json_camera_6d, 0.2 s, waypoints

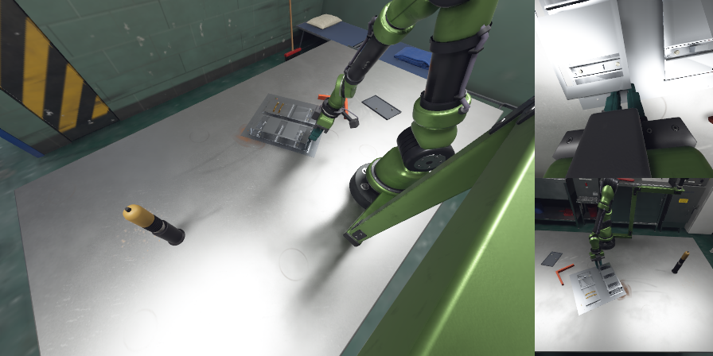R 186 -169 700, -18 42 89, 38 -81 45, 16. Camera 531, 0 -52 -85
{"arm": {"position": [0.186, -0.169, 0.700], "rotation": [-0.909, -0.416, 0.016, 0.377, -0.807, 0.455], "gripper": 0.016}}

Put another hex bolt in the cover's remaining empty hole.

{"arm": {"position": [0.185, -0.170, 0.700], "rotation": [-0.908, -0.418, 0.013, 0.377, -0.807, 0.455], "gripper": 0.016}}
